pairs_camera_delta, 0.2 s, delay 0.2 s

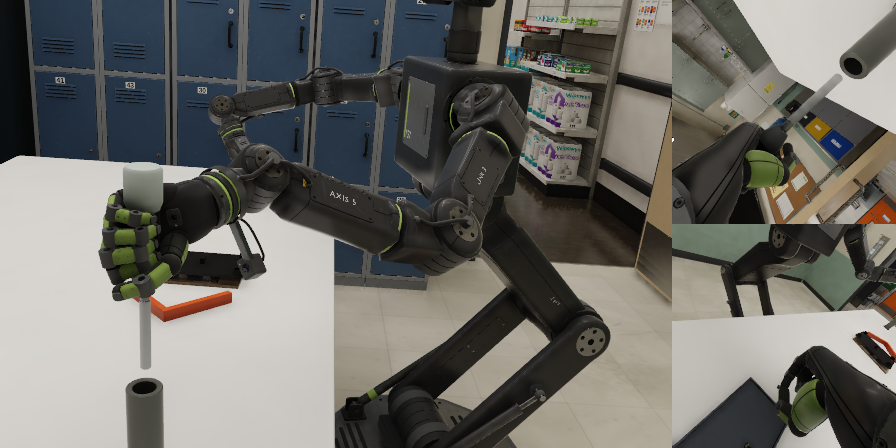R -209 -96 1728, 7 91 41, 61 29 -74, 0, tips 18 40 106, 19 53 108, 7 45 64, -10 42 58, -22 41 52. L -189 49 594, 4 38 -92, 99 -13 -1, 0, tips 36 -63 103, 20 -36 69, 6 -36 70, -9 -30 67, -21 -30 67. Base. Camera 507, 7 -95 -31

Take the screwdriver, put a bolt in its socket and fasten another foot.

R: position x=+0 y=-1 z=-3 rotation rx=+0.4 ry=+1.2 rz=-0.3 thumb thumb_x=+0 thumb_y=+4 thumb_z=-2 index index_x=+1 index_y=-3 index_z=-2 middle middle_x=+0 middle_y=+0 middle_z=+0 ring ring_x=+0 ring_y=+0 ring_z=+1 little little_x=+0 little_y=+0 little_z=+0 | L: position x=+0 y=-1 z=+0 rotation rx=+0.3 ry=+0.0 rz=+0.0 thumb thumb_x=-1 thumb_y=-2 thumb_z=-1 index index_x=+0 index_y=-9 index_z=-10 middle middle_x=-1 middle_y=-7 middle_z=-18 ring ring_x=-2 ring_y=-11 ring_z=-19 little little_x=-1 little_y=-10 little_z=-23 | base forward=+0 left=+0 turn_left=+0.0
